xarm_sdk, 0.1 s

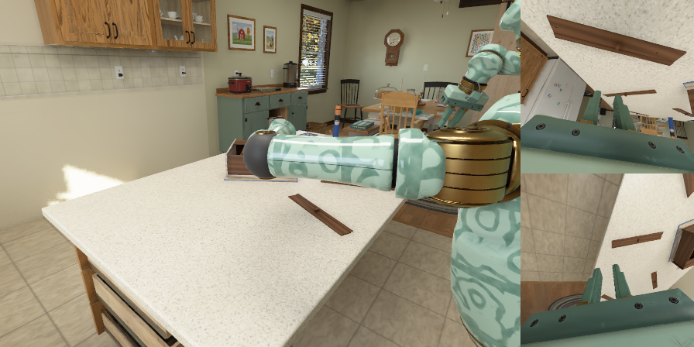R 514 -266 1057, 38 0 -93, 46 87 19, 20. L 601 155 903, 6 -71 -71, 100 9 0, 24. Base. Camera -166 646 1240, 88 -33 -35, -35 -94 0
right.set_servo_cartesian([513.8, -266.5, 1057.1, 168.5, 19.2, 148.0])
right.set_gripper_position(156)
left.set_servo_cartesian([601.0, 154.7, 903.4, -179.8, 45.1, 95.1])
left.set_gripper_position(182)
base.move(0.0, 0.0, 0.0)

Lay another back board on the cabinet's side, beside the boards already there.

right.set_servo_cartesian([513.6, -266.3, 1057.2, 168.4, 19.2, 148.0])
left.set_servo_cartesian([608.3, 150.0, 891.8, -180.3, 45.0, 95.1])
base.move(0.0, -0.3, 0.0)
